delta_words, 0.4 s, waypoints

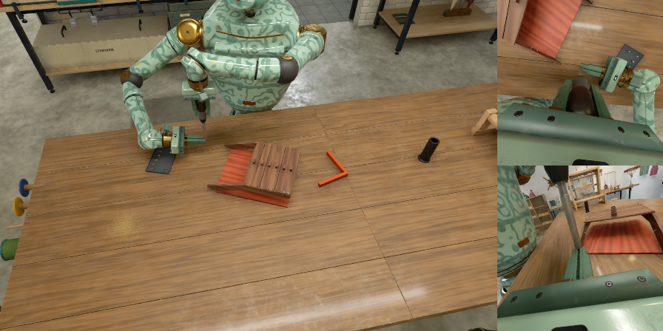R -180 990 962, 99 9 7, 7 0 -100, 2. L -169 840 962, -1 100 0, -100 -1 -7, 34. Base. Camera 1068, 0 77 64, 100 0 0

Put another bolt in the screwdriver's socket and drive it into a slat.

R down 1 tipaway 0 open 12 L right 0 tipaway 0 close 34 B500500500
